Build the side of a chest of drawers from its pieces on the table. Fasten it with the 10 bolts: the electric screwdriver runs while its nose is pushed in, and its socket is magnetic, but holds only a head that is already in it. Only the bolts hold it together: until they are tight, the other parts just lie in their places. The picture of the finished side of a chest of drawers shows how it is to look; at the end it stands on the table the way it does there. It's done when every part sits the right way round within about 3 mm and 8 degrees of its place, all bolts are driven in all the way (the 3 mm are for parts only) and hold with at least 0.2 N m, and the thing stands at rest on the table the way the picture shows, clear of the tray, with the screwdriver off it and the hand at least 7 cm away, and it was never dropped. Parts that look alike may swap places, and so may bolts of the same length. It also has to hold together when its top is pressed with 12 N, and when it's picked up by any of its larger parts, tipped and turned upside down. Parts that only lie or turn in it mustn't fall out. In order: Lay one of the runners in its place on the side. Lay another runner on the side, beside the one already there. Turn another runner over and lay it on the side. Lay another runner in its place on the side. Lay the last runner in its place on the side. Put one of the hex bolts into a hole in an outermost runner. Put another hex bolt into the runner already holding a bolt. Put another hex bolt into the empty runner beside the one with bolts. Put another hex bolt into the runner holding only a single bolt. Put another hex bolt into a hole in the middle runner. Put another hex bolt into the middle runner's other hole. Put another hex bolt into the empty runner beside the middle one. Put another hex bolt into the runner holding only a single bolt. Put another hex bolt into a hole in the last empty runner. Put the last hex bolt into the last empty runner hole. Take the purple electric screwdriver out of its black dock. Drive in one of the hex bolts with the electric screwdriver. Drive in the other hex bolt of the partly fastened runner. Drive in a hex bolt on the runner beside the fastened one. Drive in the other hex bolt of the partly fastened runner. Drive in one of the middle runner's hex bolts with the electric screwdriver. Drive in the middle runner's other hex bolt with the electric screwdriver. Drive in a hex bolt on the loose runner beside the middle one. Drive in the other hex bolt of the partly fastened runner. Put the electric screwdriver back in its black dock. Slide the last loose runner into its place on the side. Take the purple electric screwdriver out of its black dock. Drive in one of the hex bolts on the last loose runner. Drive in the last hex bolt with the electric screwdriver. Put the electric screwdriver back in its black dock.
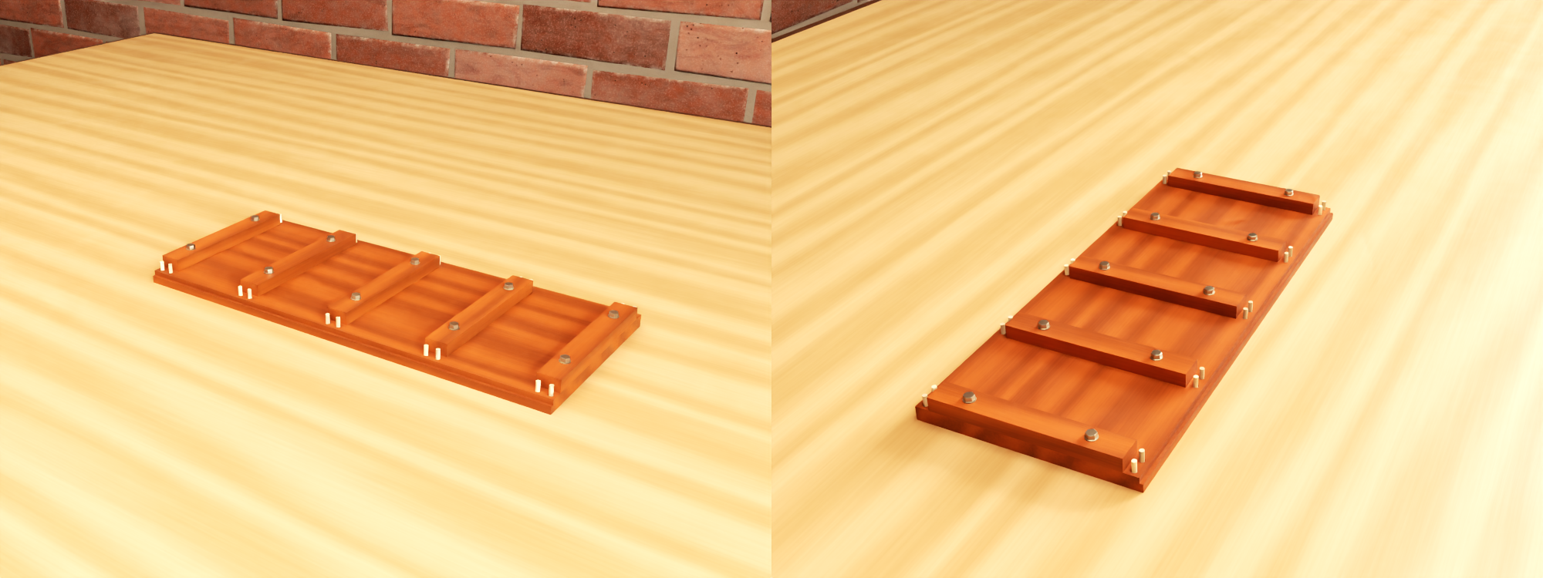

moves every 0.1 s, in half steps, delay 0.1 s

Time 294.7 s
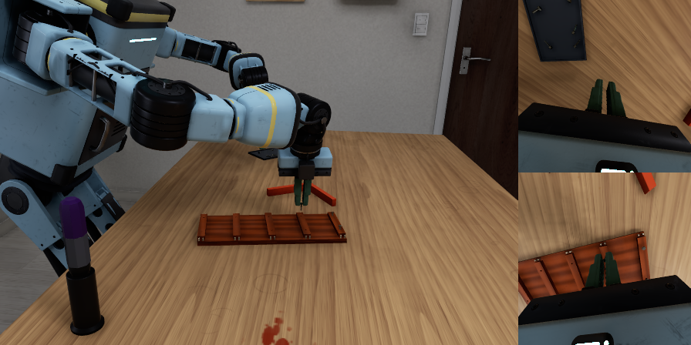C519 R526596478500598520600500504006e462534424 L504592587512599512546505412009e472528652

L493506564522432486500
L493506564521432482500
L491506564519434479500
L492506560518440477500
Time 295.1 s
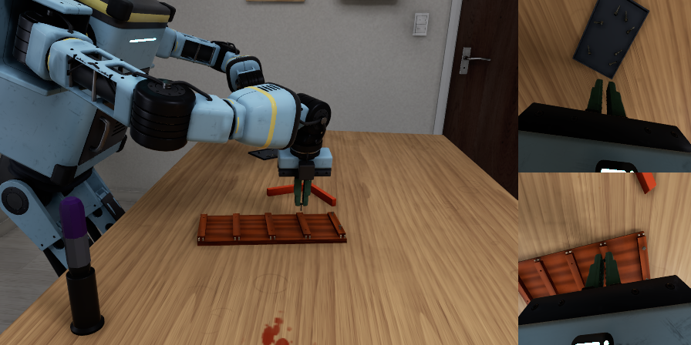C519 R526596477500598520600500504006e462534424 L502594600513594533584508446009e469529654

L493504552517448479500
L494512536511464484500
L497518519507480491500
L497522509504492497500
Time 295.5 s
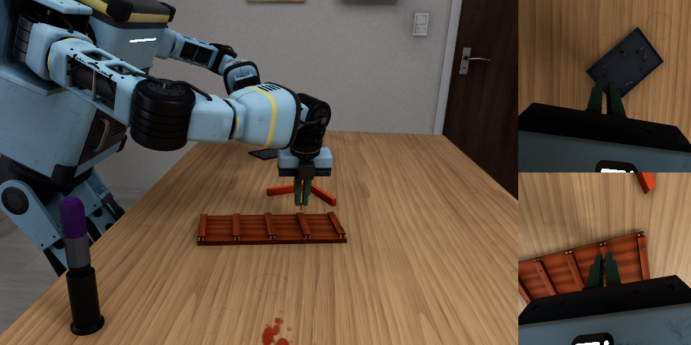C519 R526596478500598520600500504006e462534424 L501596609513589545596500472009e468531655

L500518502
L500510500500500500500
hold
hold
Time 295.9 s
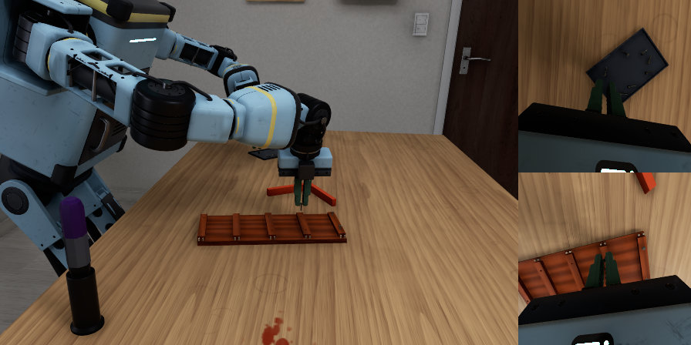C519 R526596478500598520600500504006e462534424 L501599609513588545596500473009e468532654

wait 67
L500502502
R500502500 L501504506
R500508498 L505508517
R499514496502500502500 L509512531e486488515
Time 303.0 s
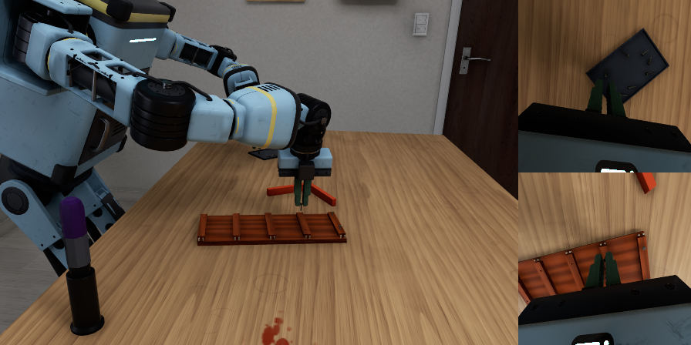C519 R526596477500598520600500504006e462535424 L502600611513588545596500473009e467532655

R499512496 L510516537500502500500
R500508498 L512514534
R500506500 L506514525
R500504502 L504510511
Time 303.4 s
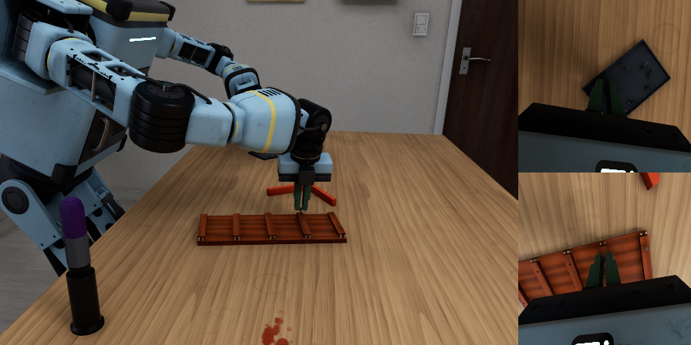C519 R526598477499598521600500504006e462535425 L504603617513588545596500472009e464530658

L501510504
L500512500
R500502500 L500510500
R500502498
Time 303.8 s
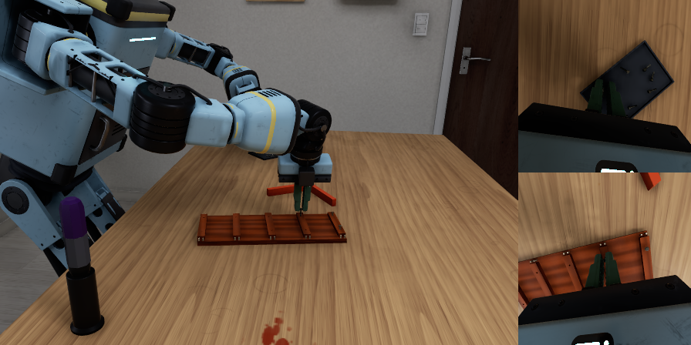C519 R526599477499598521600500504006e462536425 L504605618513588545596500472009e463531658

L500502500
R502500500
hold
hold
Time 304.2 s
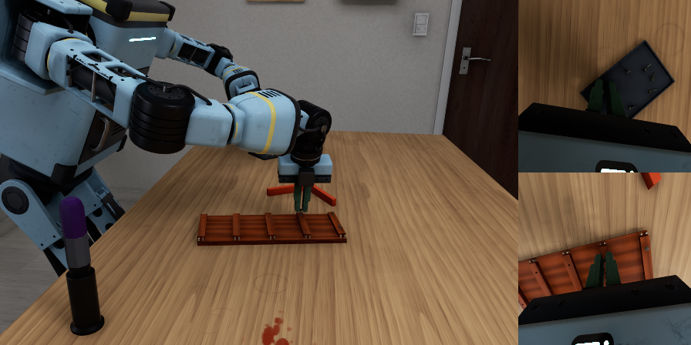C519 R526599477499598521600500504006e462536425 L504605618513588545596500472009e463531658

R500502502
hold
R500504500
hold
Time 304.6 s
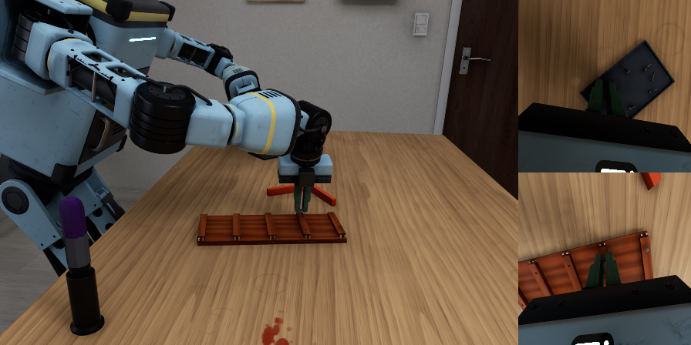C519 R526599477499598521600500504006e462536425 L504605618513588545596500472009e463531658

L500502500500500500491
hold
hold
hold
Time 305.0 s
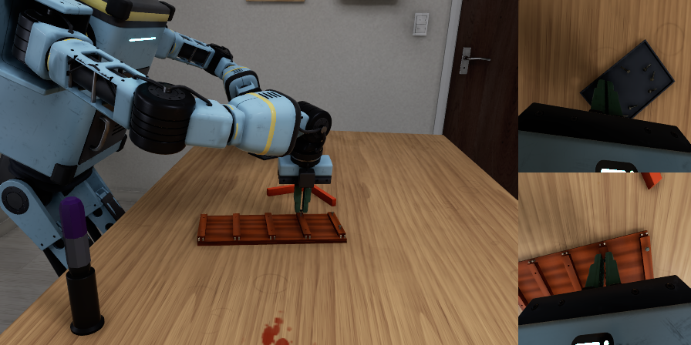C519 R526599477499598521600500504006e462536425 L504605618513588545596500472002e463531658

hold
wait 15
R500504500
R500508500
R500510500
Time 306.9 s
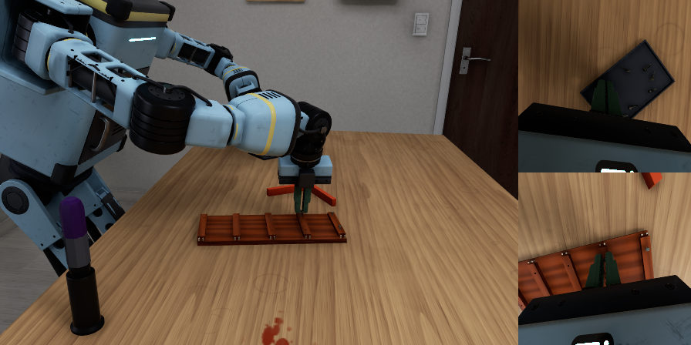C519 R526600477499598521600500504006e462536425 L504605618513588545596500472002e463531658

R500508500500500500515
R500504500500500500509
hold
hold
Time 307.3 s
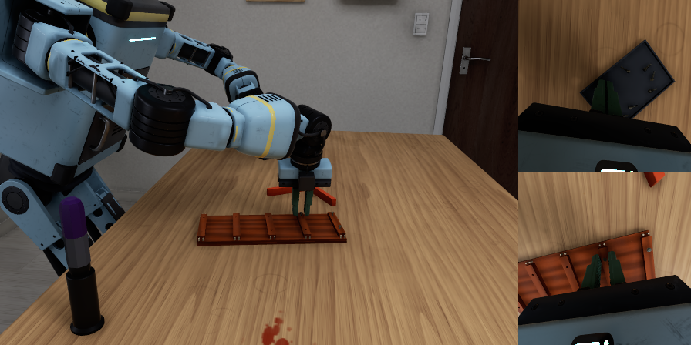C519 R526601477499598521600500504015e462537425 L504605618513588545596500472002e463531658

R500498502
R500490502 L500494500
R500480502 L500484500
R498468502 L501468494498500498500
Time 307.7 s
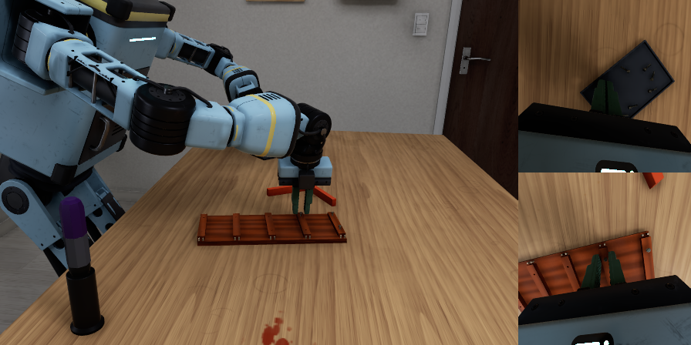C519 R526599477499598521600500504015e462536425 L504603618513588545596500472002e463530658

R495462509502500500500e503480491 L501460482492500499500
R492466522506500501500 L502470455482496499500
R488476535510500500500 L506484428471494499500
R485480545512500500500 L508492407464494500500e520502484
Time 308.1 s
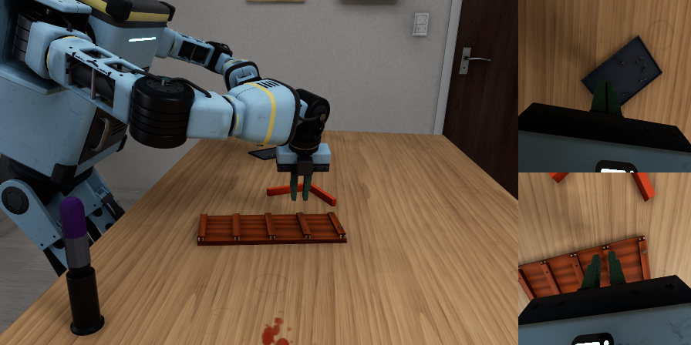C519 R524592482499597525600500504015e462533424 L504597609513593534597496475002e464529658

R484478549513500502500 L508494395457492499500
R482478552514500502500 L510492391455492500500
R481478552514500500500 L510492391454492502500
R482478550514500500500 L509492389454492504500e517514479
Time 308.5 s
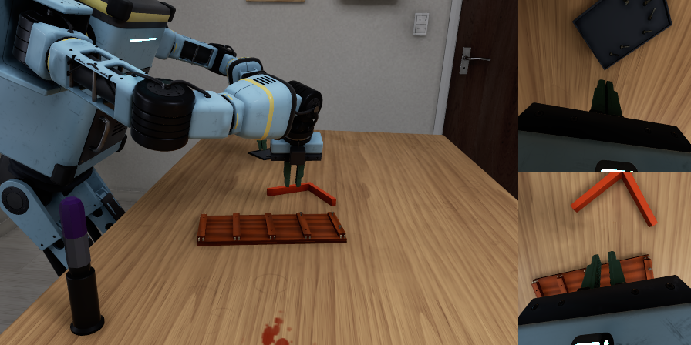C519 R521587493499594534600500504015e462535425 L506595586511599504598489483002e468532654

R482478552514500502500 L509490389456490504500
R481478552514500502500 L510486391456490504500
R481478552514500500500 L508486391454492506500
R481478552514500500500e505500507 L508486391455492508500
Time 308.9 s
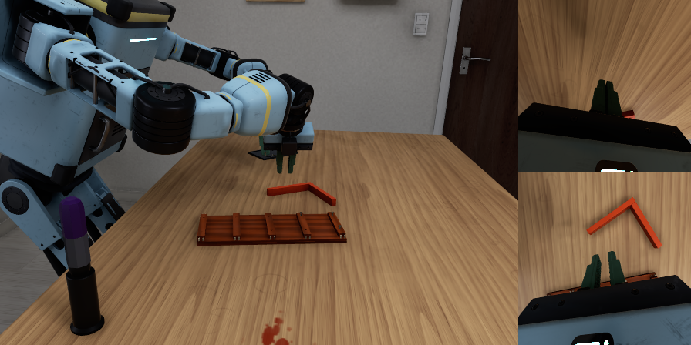C519 R517583504499590544600500503015e462536426 L508593562508596472599489493002e472536648

R482478552514500502500 L510488393455492508500
R484478549514500502500 L510486393457492507500e512532465
R482478550512500500500 L508486395457494509500
R483478545512500500500 L506486404461494509500
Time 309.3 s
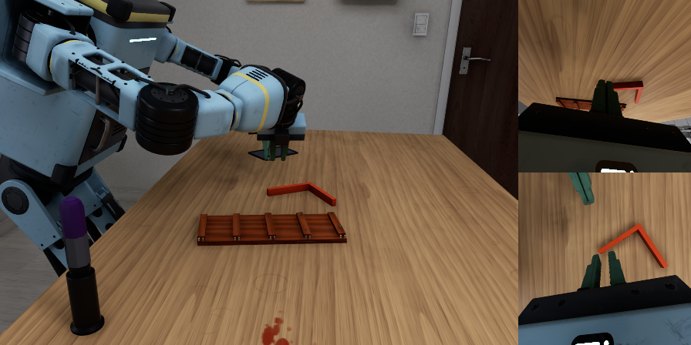C519 R513578515498585552600500503015e463537428 L510589539504582444600496501002e475543640

R485484541510500500500 L505490422469494507500
R489498532508500501500 L504494453480496503500
R496510525 L504496477490500502500
R499516516 L501498492496500501500
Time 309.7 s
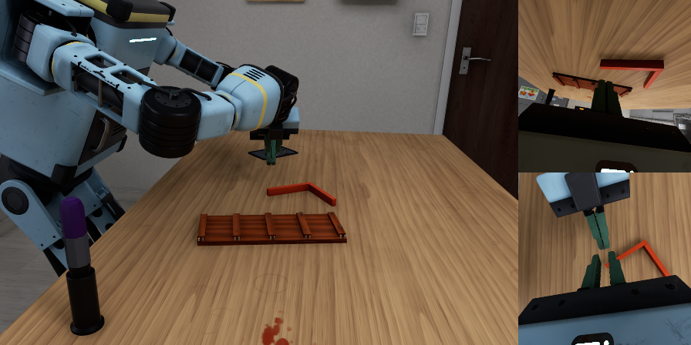C519 R511577522498582557600500503015e464539430 L511588528503572431600500504002e475549635

R498514511 L500500498498500500500
R499508504
hold
hold
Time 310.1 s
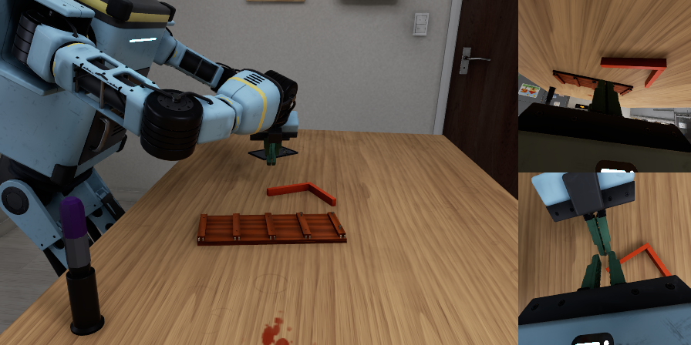C519 R511579523498582557600500503015e464540432 L511588527503572430600500504002e475549635

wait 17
R500502502
R501506504
R499512508
R500518512498500500500
R501522516
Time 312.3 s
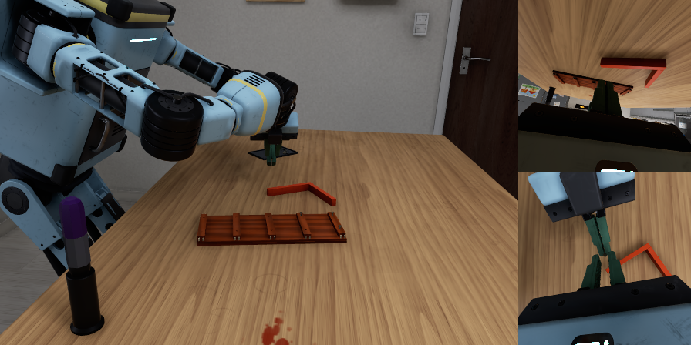C519 R511580525498582557600500503015e464541433 L511588527503572430600500504002e475549635

R500518512
R499510506
hold
hold
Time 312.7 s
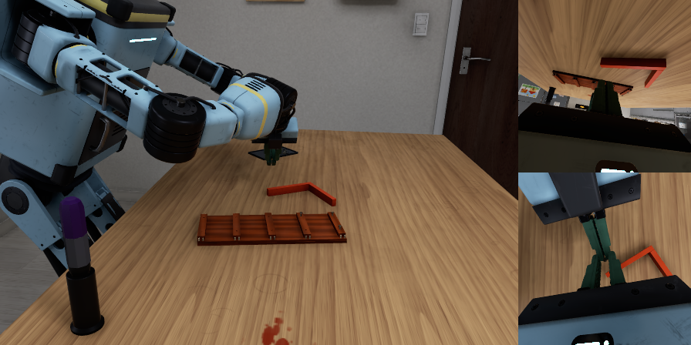C519 R511583527498583556600500503015e465542435 L511588527503572430600500504002e475549635

R500500500500500500485
hold
hold
hold
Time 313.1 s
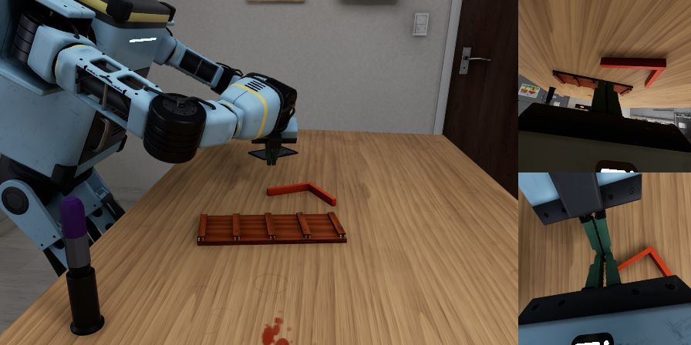C519 R511584527498583556600500503006e465542435 L511588527503572430600500504002e475549635

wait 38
L500500500500500500514
L500500500500500500507
hold
hold
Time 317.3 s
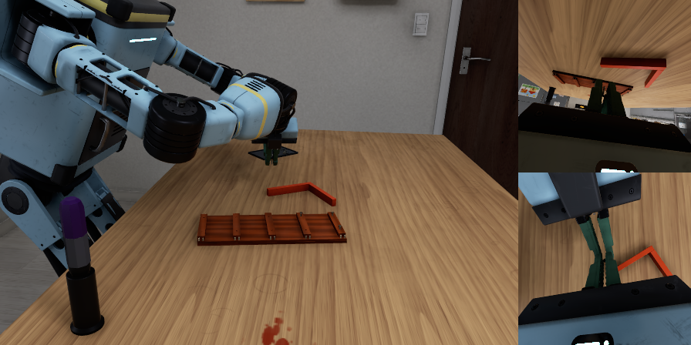C519 R511583527498583556600500503006e465542435 L511588527503572430600500504007e475549635

R500498498 L498498502
R499492494 L500494510
R502488486498500500500 L499490520502500500500
R505492473 L501488532506502497500e498478523
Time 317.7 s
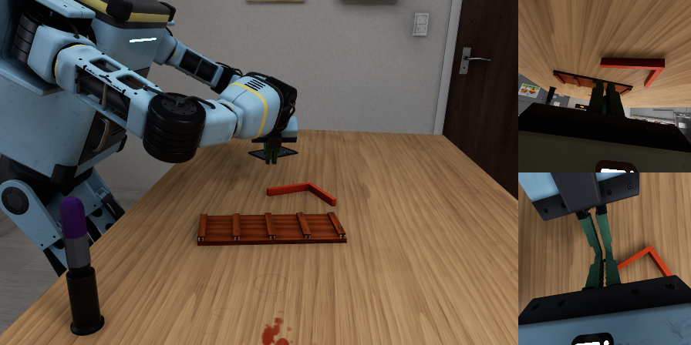C519 R511582525498583556600500503006e465542434 L510587529503572431600500504007e474548637

R511498456498498500500 L505494550515502493500
R517504432496500499500 L508504572528504487500
R522510415494500499500e483484460 L513514587539508481500
R524514405492500501500 L515516601547512480500
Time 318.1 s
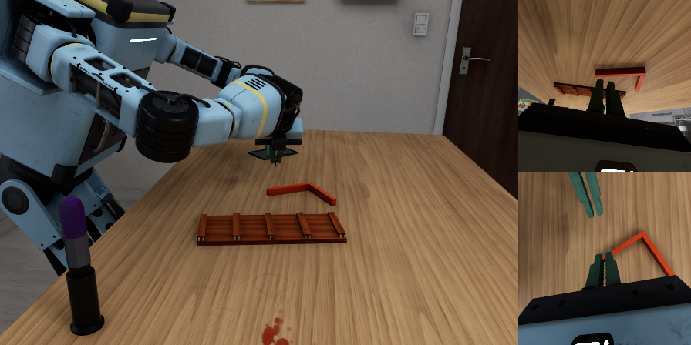C519 R514583512498584553600500504006e461540427 L512587544508583445599490500007e474541643

R528514402492500501500 L519516608552512481500
R526512402492500499500 L519514608552512483500e501462520
R526512402492500499500 L517512609554514485500
R526512402492500499500 L515512609555514487500
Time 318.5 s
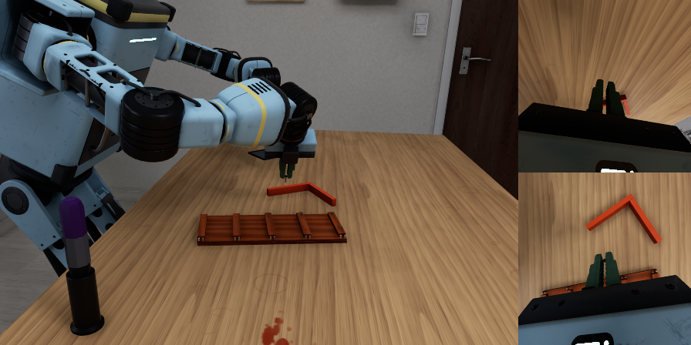C519 R519586490498587548600500504006e457537420 L516590567517596479597480484007e473533648

R526512402492500499500 L517512609555514491500
R524514401492500499500e486486478 L517512611556514492500
R522516405494500499500 L517512611554514495500
R520514417494500499500 L517510611554514497500e501482506
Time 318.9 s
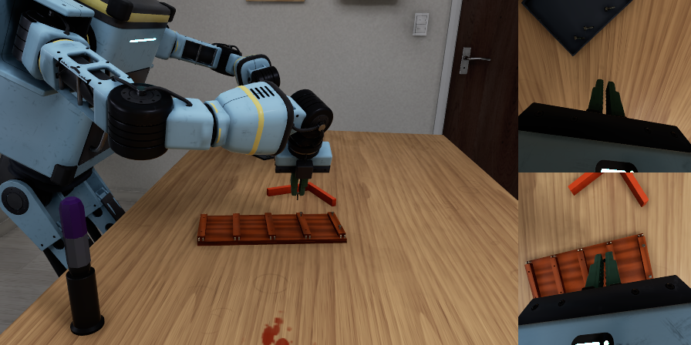C519 R524589469498590544600500504006e454535415 L520593590523596515593483466007e472530650

R517516436494500499500 L516508607554512497500
R512522461 L515504597551510499500
R505528483 L509508578541508501500
R501524496 L506516548527506502500
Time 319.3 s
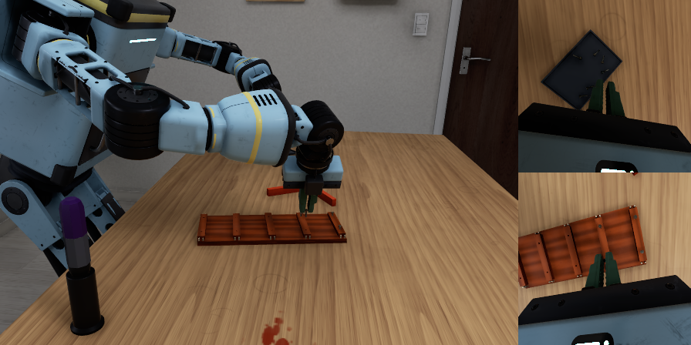C519 R527593460498591542600500504006e454536415 L523594611526585546589497455007e472528651

R500516500 L502522524514504502500
R500508502 L501520506
L500516500
L500510500
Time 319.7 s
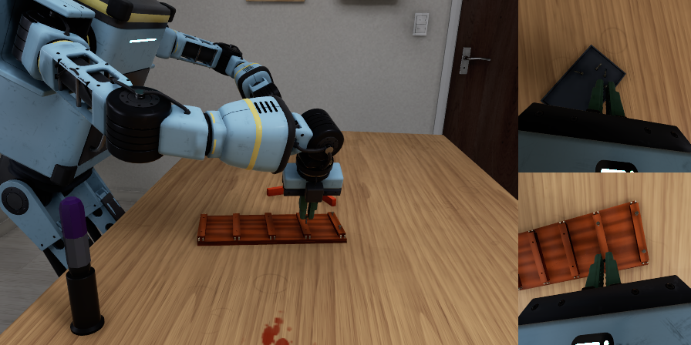C519 R527595460498591541600500504006e454537416 L523598614526582551589500454007e473530650

hold
hold
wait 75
R500502498 L501502504
R500504498 L504504510
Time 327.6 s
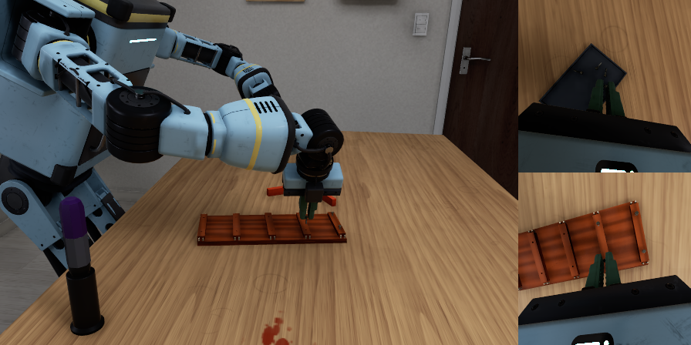C519 R527595460498591541600500504006e454537416 L523599614526582551589500454007e472530650

R500508498 L510508521
R500512498 L518512531
R499512496 L518514535
R502508498 L515514530e495494507
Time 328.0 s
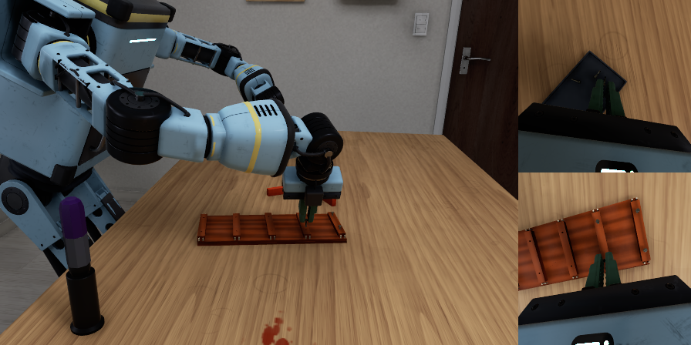C519 R527597459498591541600500504006e454538416 L526601620526582551589500454007e471530652

R502506500 L512512520
R501506504 L506510509
R499504504 L500512502
L500512500
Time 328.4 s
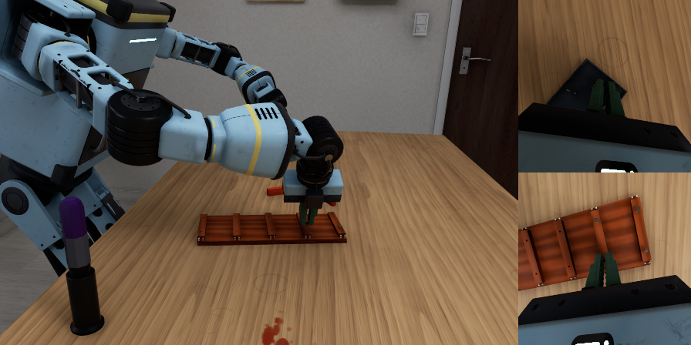C519 R527598460499591541600500504006e454538417 L527604623526582551589500454007e471530652

R498500500 L500508500
R498500498500500502500 L500504500
R502500498
R504500499
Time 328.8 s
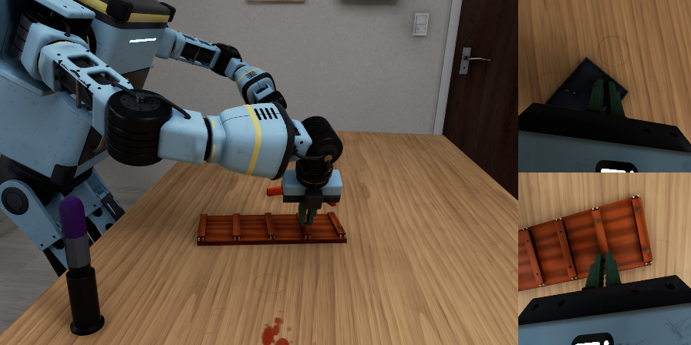C519 R527598459498591542600501504006e454538417 L527605623527582551589500454007e471530652

hold
R500502502
hold
R500502500
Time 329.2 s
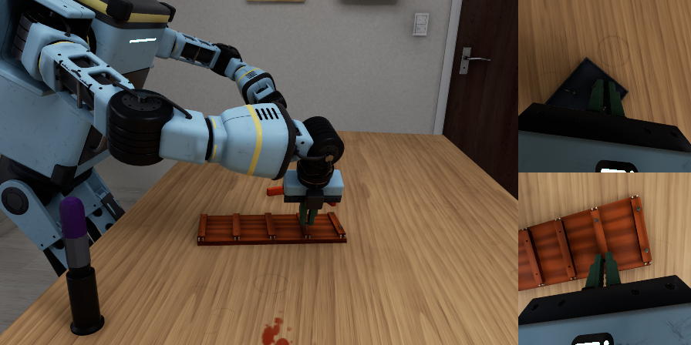C519 R527599460498591542600501504006e455538417 L527605623527582551589500454007e471530652

hold
R500502500
L500502500500500500493
hold
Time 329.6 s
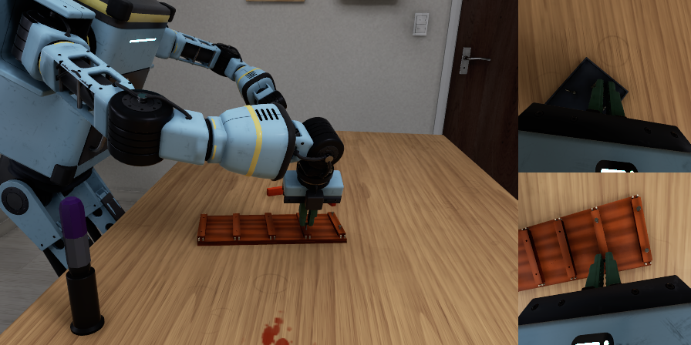C519 R527599460498591542600501504006e455538417 L527605623527582551589500454003e471530652

hold
hold
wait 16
R500502500
R500506500
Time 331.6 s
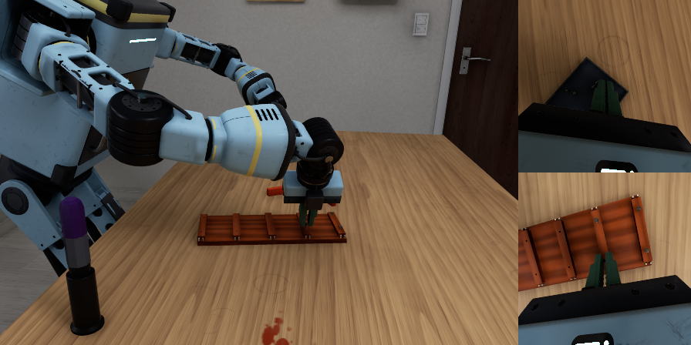C519 R527599460498591542600501504006e455538417 L527605623527582551589500454002e471530652

R500508500
R500508502500500500514
R500506502500500500509
hold
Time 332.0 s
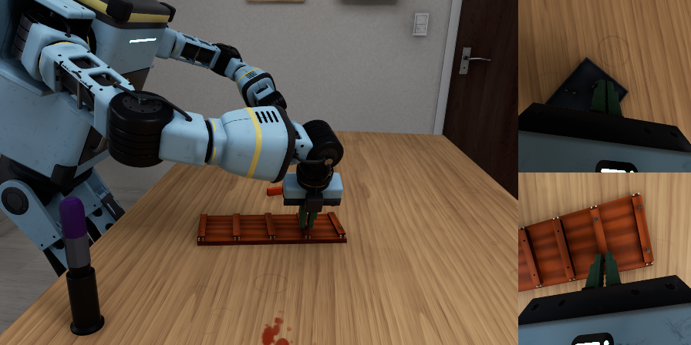C519 R527601460498591542600501504014e455539418 L527605623527582551589500454002e471530652

hold
hold
R500494500 L500496500
R500486500 L500488500
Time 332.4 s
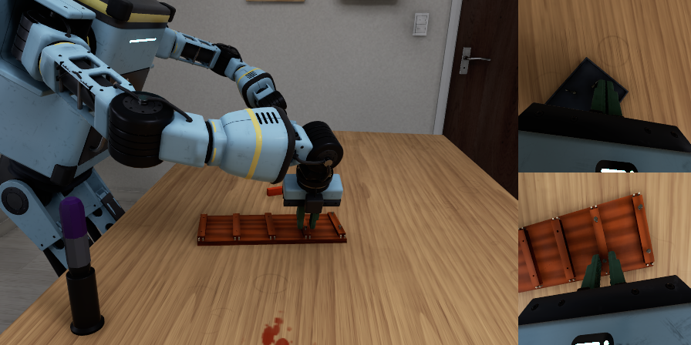C519 R527601460498591542600501504015e455539418 L527605623527582551589500454002e471530652

R500474502 L499474496498498498500
R497464509e500480490 L498462488494498499500
R492462524502500500500 L494464465486496500500
R487470543504500499500 L488480433472494501500
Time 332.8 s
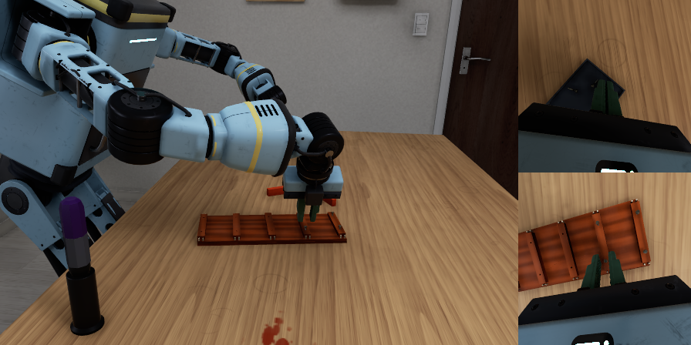C519 R527594461498591542600500504015e454536416 L527598621526583548589498455002e470528654

R484480558506500501500 L484490409461492499500
R483482566506500501500 L482494396455490500500e507502491
R482480570506500501500 L481494390454488502500
R480478570506500499500 L483492389452488504500
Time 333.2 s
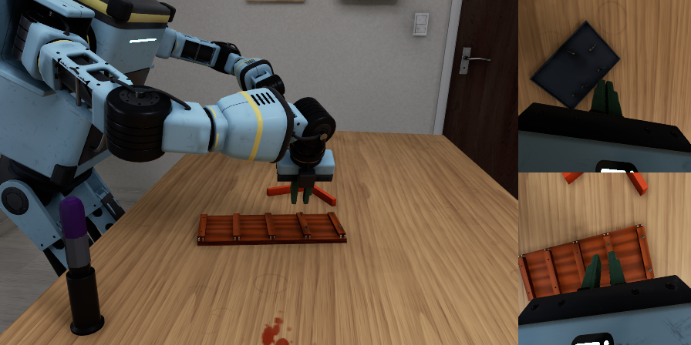C519 R523589474498589545600500504015e455536417 L524596601524594524592486463002e472528652

R480478570506500499500 L481494388452488506500
R482476570506500501500 L483490387452488506500e511514484
R482478570506500501500e515500514 L483490387453488508500
R482478570506500501500 L482490385453488512500
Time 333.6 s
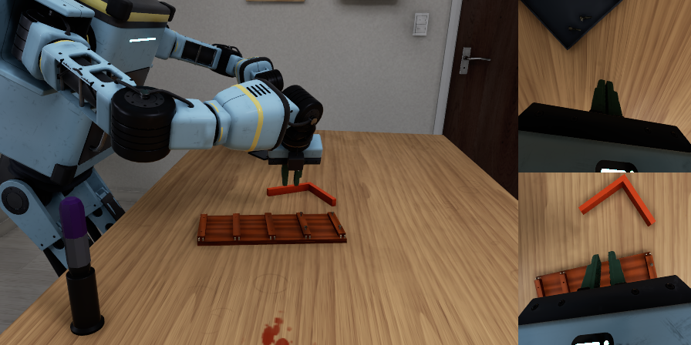C519 R519585489498587549600500504015e457537419 L520594577519598493596480478002e474532648

R480476572506500501500 L480486386454488514500
R480480572506500501500 L481486388454488514500
R480480570508500499500 L481486390456488514500
R480480570508500499500 L479484390456488516500e507532468
